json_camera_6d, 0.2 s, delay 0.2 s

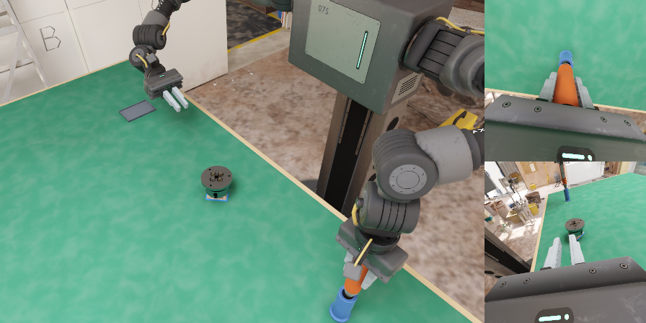R -182 -167 1085, 61 73 -32, -77 44 -46, 17. L 223 216 702, 0 71 71, -62 -55 56, 33. Base. Camera 827, 0 -71 -71
{"right": {"position": [-0.182, -0.167, 1.085], "rotation": [0.192, -0.522, -0.831, -0.772, 0.442, -0.457], "gripper": 0.017}, "left": {"position": [0.223, 0.216, 0.702], "rotation": [-0.785, 0.440, -0.437, -0.620, -0.553, 0.557], "gripper": 0.033}, "base": [0.000, 0.000, 0.000]}

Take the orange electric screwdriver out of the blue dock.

{"right": {"position": [-0.182, -0.168, 1.085], "rotation": [0.191, -0.523, -0.830, -0.773, 0.442, -0.456], "gripper": 0.017}, "left": {"position": [0.221, 0.168, 0.653], "rotation": [-0.785, 0.439, -0.437, -0.619, -0.552, 0.558], "gripper": 0.000}, "base": [0.000, 0.000, 0.000]}
